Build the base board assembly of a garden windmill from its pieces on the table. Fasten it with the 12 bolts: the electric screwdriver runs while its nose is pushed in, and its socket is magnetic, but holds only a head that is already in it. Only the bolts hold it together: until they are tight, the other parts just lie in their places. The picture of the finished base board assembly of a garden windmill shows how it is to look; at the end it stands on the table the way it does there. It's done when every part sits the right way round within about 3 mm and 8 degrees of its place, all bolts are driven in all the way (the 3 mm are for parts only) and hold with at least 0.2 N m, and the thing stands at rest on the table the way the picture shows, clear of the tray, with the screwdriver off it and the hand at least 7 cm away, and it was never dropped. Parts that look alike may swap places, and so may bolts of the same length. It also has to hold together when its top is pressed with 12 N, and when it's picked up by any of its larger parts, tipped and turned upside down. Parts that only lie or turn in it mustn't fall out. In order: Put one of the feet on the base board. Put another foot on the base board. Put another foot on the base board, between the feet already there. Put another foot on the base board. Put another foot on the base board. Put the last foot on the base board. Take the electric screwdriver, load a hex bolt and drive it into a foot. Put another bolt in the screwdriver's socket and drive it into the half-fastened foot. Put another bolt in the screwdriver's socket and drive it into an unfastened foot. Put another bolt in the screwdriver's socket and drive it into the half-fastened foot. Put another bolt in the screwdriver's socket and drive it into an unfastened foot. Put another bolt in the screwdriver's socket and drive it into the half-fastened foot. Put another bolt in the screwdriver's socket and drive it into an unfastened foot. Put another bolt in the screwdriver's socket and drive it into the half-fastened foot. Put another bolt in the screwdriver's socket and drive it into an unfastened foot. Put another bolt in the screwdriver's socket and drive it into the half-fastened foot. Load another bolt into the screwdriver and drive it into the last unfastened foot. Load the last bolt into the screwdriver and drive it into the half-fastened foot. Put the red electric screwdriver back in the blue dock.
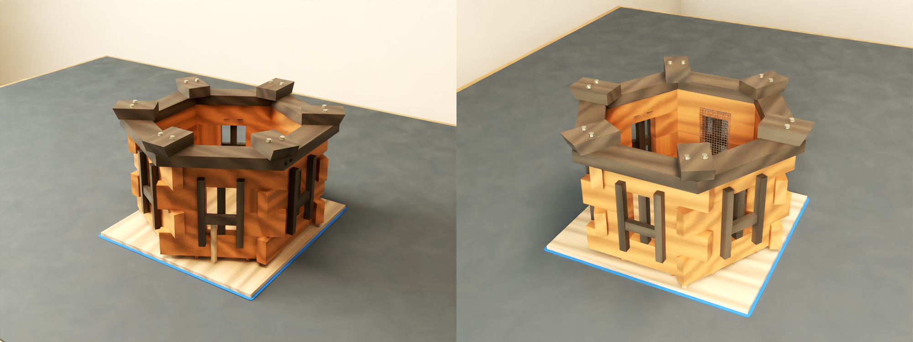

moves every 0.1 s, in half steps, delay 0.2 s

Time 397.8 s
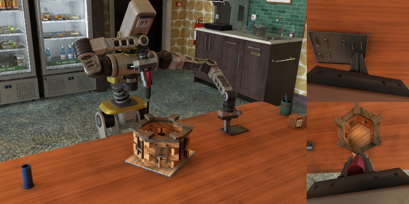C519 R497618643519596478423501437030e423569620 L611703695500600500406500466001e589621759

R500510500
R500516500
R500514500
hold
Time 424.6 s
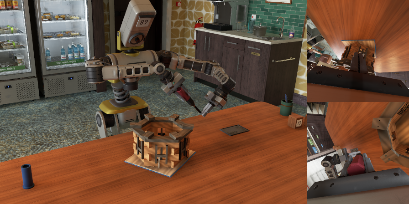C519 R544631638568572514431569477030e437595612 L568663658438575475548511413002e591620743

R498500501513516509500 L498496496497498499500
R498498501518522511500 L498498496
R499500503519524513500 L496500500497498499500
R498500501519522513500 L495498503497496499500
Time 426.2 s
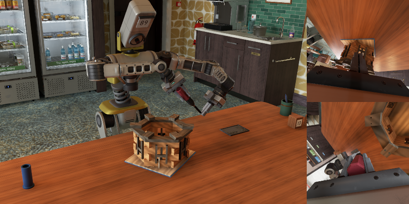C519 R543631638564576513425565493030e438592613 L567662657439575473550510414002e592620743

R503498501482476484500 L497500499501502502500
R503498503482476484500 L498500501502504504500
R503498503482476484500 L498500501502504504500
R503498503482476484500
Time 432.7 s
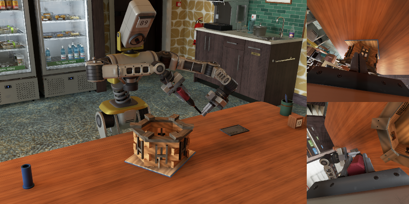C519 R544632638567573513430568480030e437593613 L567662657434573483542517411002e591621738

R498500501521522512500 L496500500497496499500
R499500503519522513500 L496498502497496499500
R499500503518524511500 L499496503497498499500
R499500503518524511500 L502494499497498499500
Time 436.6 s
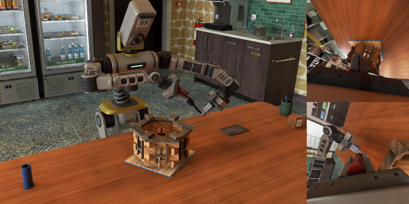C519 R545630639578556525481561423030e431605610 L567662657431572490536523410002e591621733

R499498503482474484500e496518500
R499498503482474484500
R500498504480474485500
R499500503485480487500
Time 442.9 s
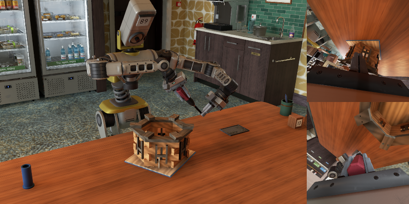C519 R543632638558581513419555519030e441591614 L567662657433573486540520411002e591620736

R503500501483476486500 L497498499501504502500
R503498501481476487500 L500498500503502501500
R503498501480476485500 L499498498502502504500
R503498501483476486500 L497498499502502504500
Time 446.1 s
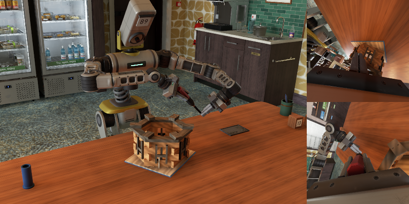C519 R545630639579557525481561423030e431604610 L567662658428570497530528409002e590621729

R499498498517522512500
R499498498519524513500
R499498498519522513500
R499500498519522513500
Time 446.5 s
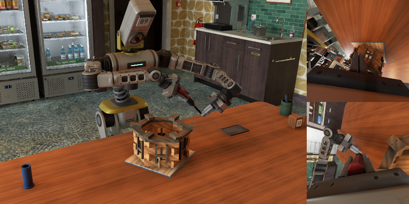C519 R545631639577559522469565431030e432601611 L567663658428569497530528409002e590621730

R497500499519524513500
R497500499519524513500
R498500501518522511500 L500500500
R497500499517522512500
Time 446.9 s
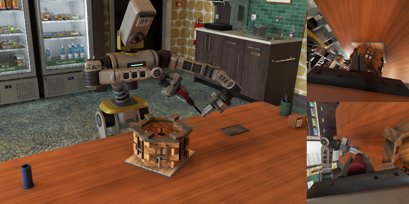C519 R544631638574565518451570448030e434598611 L567663658428569497530528409002e590621730

R497498499517522514500
R497500499519522513500 L500500500
R500500500515516509500
R500498500506508504500
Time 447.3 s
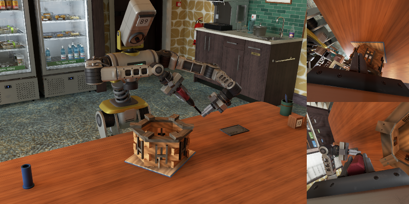C519 R544631638570570514436570468030e436595612 L567663658428569497530528409002e590621730

hold
hold
hold
hold
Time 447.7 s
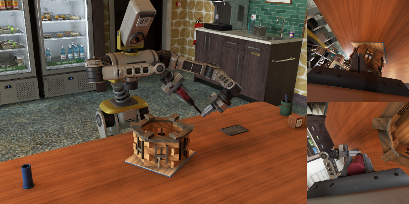C519 R544631638568572513431569477030e437594612 L567663658428569497530528409002e590621730

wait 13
L500498500
L502494499
L501492497
L499494498
R498498501506508504500 L497496497
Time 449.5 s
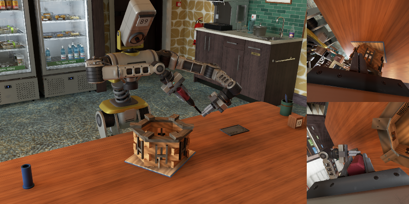C519 R544631638568572513431569477030e437594612 L568663658428569497530528409002e590621730

R498498501515516509500 L498496496499498498500
R498500501518522511500 L497498497
R498500501519522513500e511484506 L496500500497498499500
R498502501519522513500 L496498502497498499500
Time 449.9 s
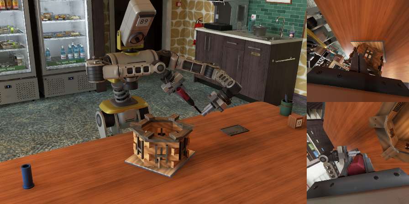C519 R544631638566574513427567488030e438594612 L567662657429570497531527409002e590621729

R500500500517524514500 L499496503497496499500
R498500501517524514500 L500494500
R498502501518522511500 L502496499497498499500
R500502500506508504500 L501498497
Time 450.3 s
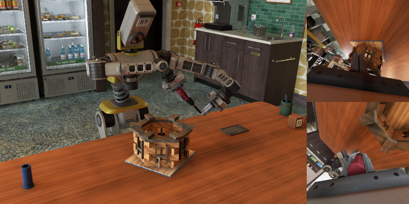C519 R543632638559579513420558511030e440591613 L567662658430571494533526409002e590621731

R501500502491490495500 L498500496501500502500
R503498501483480488500 L497500499502502504500
R503498501483476486500 L497498499
R503498501483476486500 L497498499501502502500
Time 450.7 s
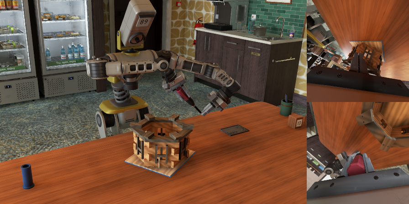C519 R543632638559580512420558512030e441590614 L567662657430571494534526409002e590621731

R503498503483476486500 L499498498503504501500
R503498501483476486500 L499498498503504503500
R503498501483476486500 L497498499
R502498504483476486500 L498498501501502502500
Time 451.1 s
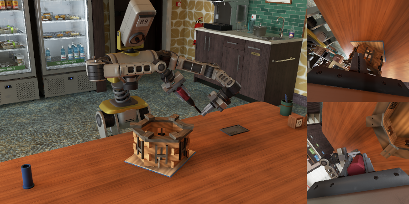C519 R544631638565575512426566490030e439592613 L567662657429570497531527409002e590621730

R502498504482476484500 L498498501501504502500
R501498502483476486500
R501498502483476486500 L500500500503502503500
R502498504481476487500 L500500500503502503500
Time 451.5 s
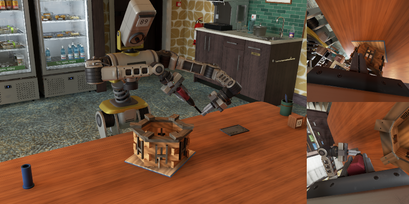C519 R544631638571569514437571467030e436595612 L567661657428569499529529409002e590621728

R501496502481476487500 L500500500501502502500
R501496502483476486500 L500498500501502502500
R501498502483478486500 L500498500503502501500
R501498502483478486500 L500500500503504501500
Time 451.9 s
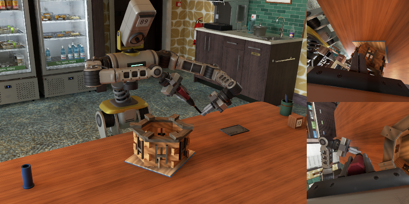C519 R544631638575564517452570447030e434598611 L567661657427568501527530409002e589621727

R501498502483476486500
R501498502483476486500 L500500500502502504500
R502496504483478486500 L500500500503502503500
R499498503487484491500 L500500500
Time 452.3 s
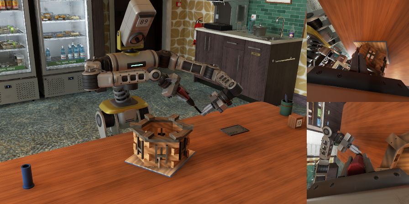C519 R545631639578559522471565430030e432602611 L567661658426568504525532409002e589621725

hold
hold
hold
hold
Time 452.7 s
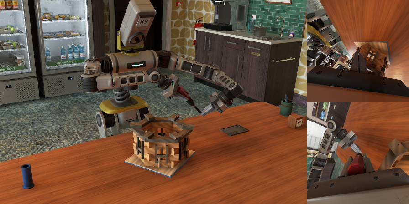C519 R545630639579556525481561423030e431605610 L567661657426567505524534409000e589622724

hold
R501498502501498502500
hold
hold
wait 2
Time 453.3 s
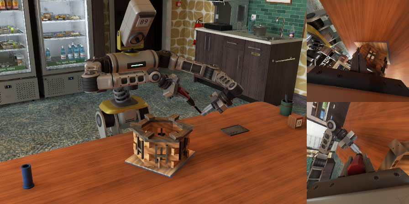C519 R545630639578557525481561423030e431604610 L567661658426567505524534409000e589622724

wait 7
R498498501
hold
hold
hold
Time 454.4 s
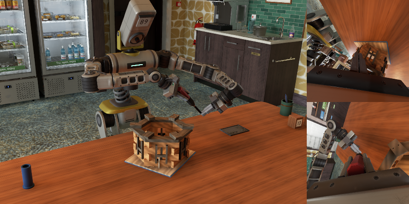C519 R545630639578557525481561423030e431604610 L567661658426567505524534409000e589622724

hold
hold
hold
hold
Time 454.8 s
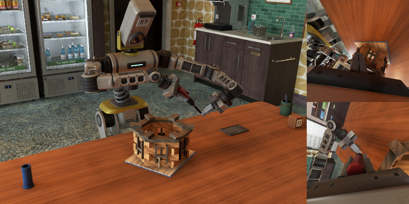C519 R545630639578557525481561423030e431604610 L567661657426567505524534409000e589622724

hold
hold
hold
hold
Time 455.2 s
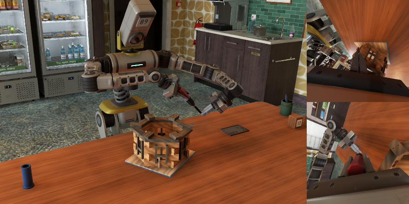C519 R545630639578557525481561423030e431604610 L567661657426567505524534409000e589622724

L500500500500500500514
L500500500500500500512
hold
hold
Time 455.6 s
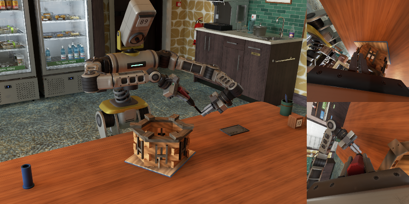C519 R545630639578557525481561423030e431604610 L567661657426567505524534409014e589622724

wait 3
L502498499
L506494499
R497496499 L514490502496504500500
R492492497 L521488503488510499500
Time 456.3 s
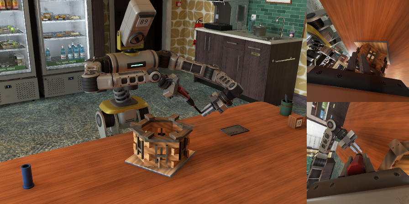C519 R545630639578557526481561423030e432604611 L567661657426567505524534409013e589622724

R481484493497502503500e485480500 L527490505480518496500
R469474486494502507500 L528494507473526495500e503490501
R456462481492500510500 L526500512466534493500
R446456478489500514500 L524506513461538492500
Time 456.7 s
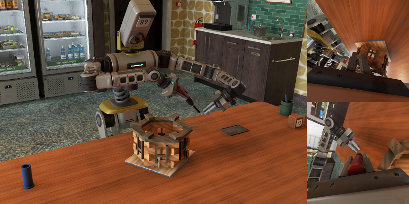C519 R543629638577558525480560423030e430603610 L571659658427568505517525405013e589621724

R440460479489502518500 L525514515461540492500
R439456477489502518500 L526510514461542492500
R435458479489502518500 L523512516461544492500
R436460481487502519500 L523512516464544493500
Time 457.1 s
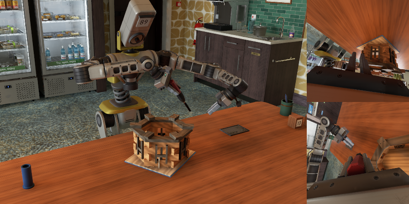C519 R532620634570568519473551418030e423594611 L577660661432573505490497401013e590620726

R438464480487502519500 L523512516464544493500
R438470480486502517500 L523512516464546493503
R437472483488502517500 L522514514465546492500
R437474483489502518500 L522514514467546491496
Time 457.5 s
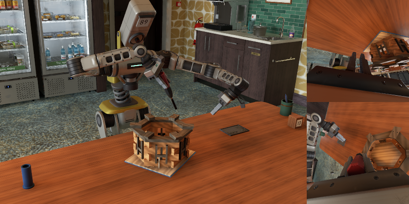C519 R517612629559580511465538414030e416586613 L582663664438579505457471414013e590621729

R439480482487500519500 L523514516467548491500
R438484480487502519500 L522514519467548491500e504494518
R437488483487502519500 L521516517469548490500
R437494483487502519500 L521516517470550492500
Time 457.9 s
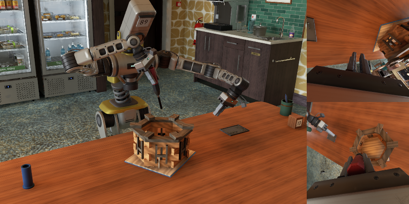C519 R504607625548588502460524412030e410582615 L588666667445583504429456445012e590621732

R442502483486502517500e473490513 L520516515472550491500
R446508483488502517500 L521516517472550491500
R455512488491502513500 L521514517473552490500
R470514492493500510500 L520514515474552492500
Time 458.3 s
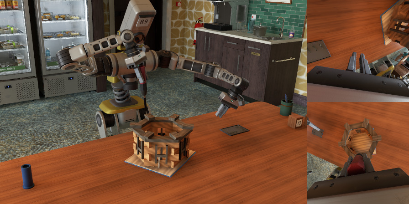C519 R490606622535593492456509411030e404579618 L592670671452588504413453486012e591621736

R482514495496500506500 L520516515476552491500
R493510499 L521516517476552491500
R498504501 L521514517476554491500
R500500500 L521516517478554490500e501492517
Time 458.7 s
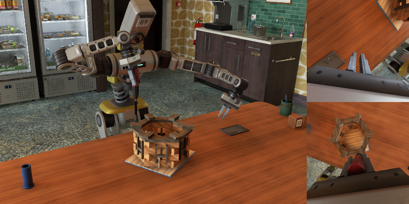C519 R483609620527595487455501411030e400580619 L597673675460591504413461530012e591622739

L518516516481554491500
L518516516481554491500
L518518516482554490500
L520516515482554490500
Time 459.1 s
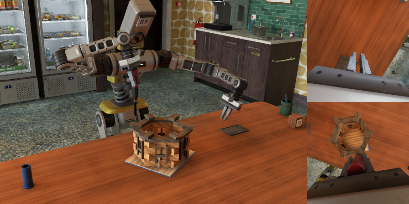C519 R482610620527595487455501411030e400580619 L601676678467594503432474569012e591621743

L520516515484554490500
L521518517484556490500
L518518516487556491500
L518518516487556491500
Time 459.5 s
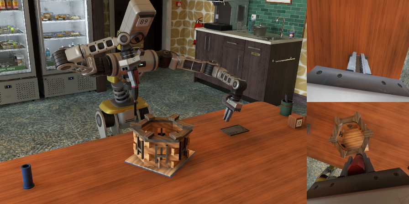C519 R482610620527595487455501411030e400580619 L606680682475597502465489593012e591621746

L520518515489556490500
L520518515491556489500
L517520514491558489500
L517520514491558491500
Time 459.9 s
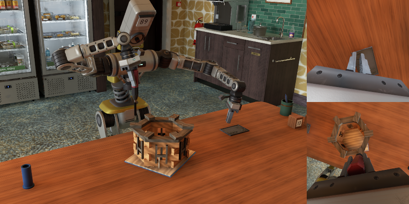C519 R482610620527595487455501411030e400580619 L610684685483599502507500600012e591621750

L517518514493556490500
L517518514495556489500
L517520514496554491500
L517522512496552491500e500494509
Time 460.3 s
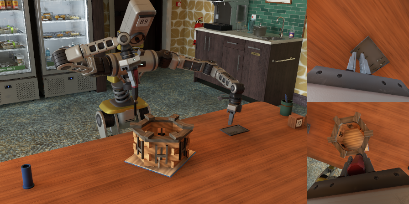C519 R482610620527595487455501411030e400580619 L614689688491600501549503587012e590621753

L514524511497544493500
L510522507497532495500
L506520504500518496500
L503516501501508497500
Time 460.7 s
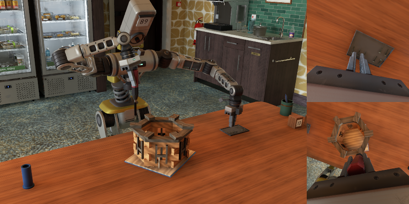C519 R482610620527595487455501411030e400580619 L618693691498600500579501562012e590621755

L500510500
hold
hold
hold
